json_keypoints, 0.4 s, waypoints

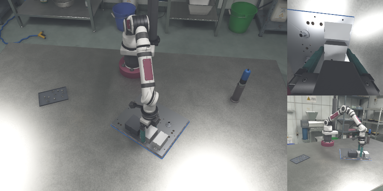R 460 132 42, 1 1 -100, 86 -50 1, 78. Camera 1034 167 965, -65 -7 -76, -10 99 0
{"arm": {"points": [458.6, 130.9, 162.4, 418.1, 156.5, 42.1, 502.5, 107.4, 42.8]}}

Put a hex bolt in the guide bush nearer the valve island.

{"arm": {"points": [457.8, 123.6, 206.0, 415.7, 147.0, 85.7, 500.1, 97.9, 86.3]}}
